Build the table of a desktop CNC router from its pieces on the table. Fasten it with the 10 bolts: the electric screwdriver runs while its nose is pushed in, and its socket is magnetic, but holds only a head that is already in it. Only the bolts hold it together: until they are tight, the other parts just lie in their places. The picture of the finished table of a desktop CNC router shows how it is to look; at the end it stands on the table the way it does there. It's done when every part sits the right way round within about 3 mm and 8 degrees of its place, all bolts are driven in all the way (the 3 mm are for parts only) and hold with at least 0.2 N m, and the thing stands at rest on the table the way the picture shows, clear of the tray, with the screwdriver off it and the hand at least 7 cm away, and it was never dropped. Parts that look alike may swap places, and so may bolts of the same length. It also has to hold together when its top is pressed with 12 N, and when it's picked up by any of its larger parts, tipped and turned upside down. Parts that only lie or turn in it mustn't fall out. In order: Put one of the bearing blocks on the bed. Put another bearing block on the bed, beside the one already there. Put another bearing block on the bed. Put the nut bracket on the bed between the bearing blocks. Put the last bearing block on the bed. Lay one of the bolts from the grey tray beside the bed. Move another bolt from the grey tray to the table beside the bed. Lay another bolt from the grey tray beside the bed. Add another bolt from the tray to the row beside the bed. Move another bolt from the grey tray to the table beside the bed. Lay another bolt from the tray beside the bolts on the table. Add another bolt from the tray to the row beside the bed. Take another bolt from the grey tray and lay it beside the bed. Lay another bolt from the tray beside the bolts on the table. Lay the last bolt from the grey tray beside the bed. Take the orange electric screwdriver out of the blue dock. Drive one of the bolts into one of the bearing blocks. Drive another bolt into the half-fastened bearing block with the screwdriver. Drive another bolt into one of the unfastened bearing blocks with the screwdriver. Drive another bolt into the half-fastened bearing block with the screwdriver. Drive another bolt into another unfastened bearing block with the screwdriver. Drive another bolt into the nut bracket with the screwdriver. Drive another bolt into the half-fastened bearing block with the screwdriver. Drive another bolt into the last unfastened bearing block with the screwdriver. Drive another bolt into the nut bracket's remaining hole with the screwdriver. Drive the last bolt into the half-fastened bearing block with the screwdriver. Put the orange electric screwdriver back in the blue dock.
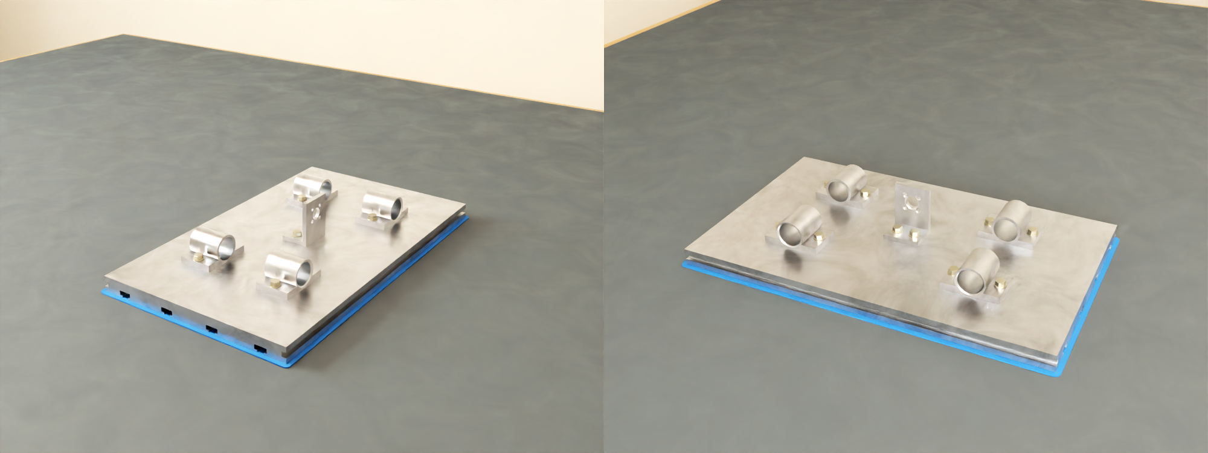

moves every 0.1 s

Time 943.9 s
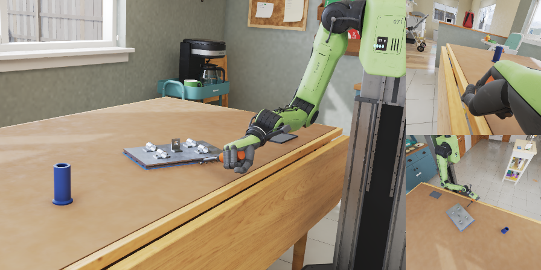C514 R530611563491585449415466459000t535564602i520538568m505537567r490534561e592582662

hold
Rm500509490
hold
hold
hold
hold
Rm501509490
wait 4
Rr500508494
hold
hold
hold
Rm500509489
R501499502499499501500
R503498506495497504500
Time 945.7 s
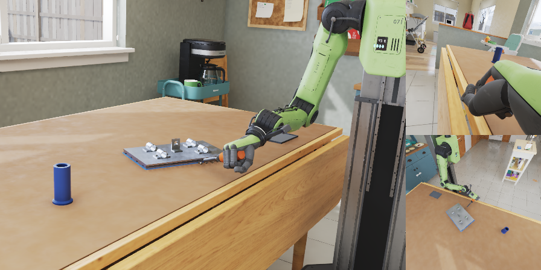C514 R530611562491585448415466459000t535564602i520538568m506537567r491534561e592582662

R504497509493496505500
R504499508494496504500
R503500505496497503500
R502501502m499509490r499508493
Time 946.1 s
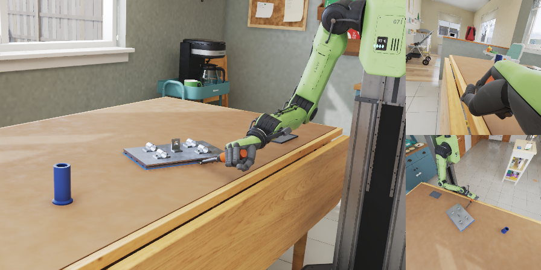C514 R531610565489579440420457459000t535564602i520538568m506537567r491534561e593580669

R501502500
R500502500
hold
R499501501m500509490
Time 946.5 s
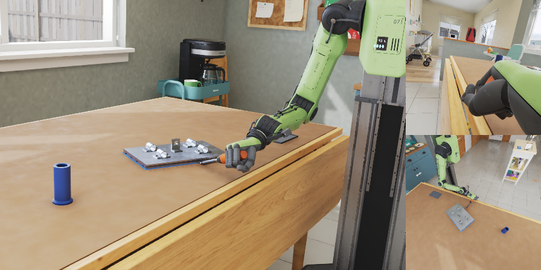C514 R532611566489578439420456459000t535564602i520538568m505537567r490534561e593580669

R499501502
R499501502
R499501502
hold
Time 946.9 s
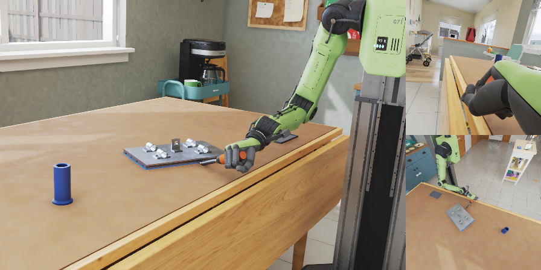C514 R531612566488578439420456459000t535564602i520538568m505537567r490534561e593580669

hold
Rm501509490
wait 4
Rm500509490
hold
hold
R500500500500500500500
hold
R499500501r500508494
R497499505
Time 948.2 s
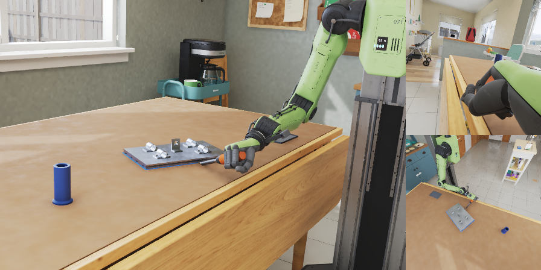C514 R531612566488579439420456458000t535564602i520538568m506537567r491534561e593580670

R495499509i502508489
R497500507
R499501502501501499500
R496505498505503497500
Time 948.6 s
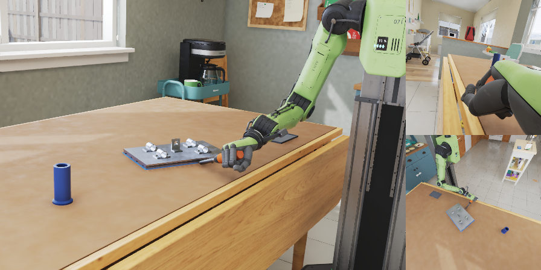C514 R529613568488580441420457458000t535564602i520538568m506537567r491535561e591579671

R493509496509505495500
R492512495512506494500
R492512495511506493500m499509490
R496507497507504495500
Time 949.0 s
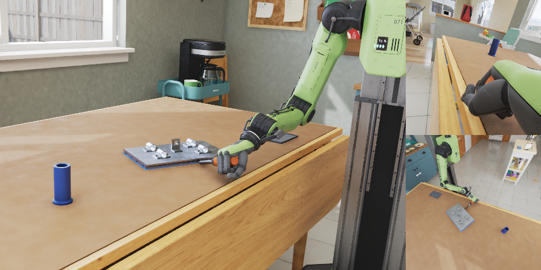C514 R526617566491589455413471459000t535564602i520538568m505537567r491535561e590581663

R500502500502501499500i501509489
R505495503495498503500
R508490506490496505500
R510488507487494506500m500509490
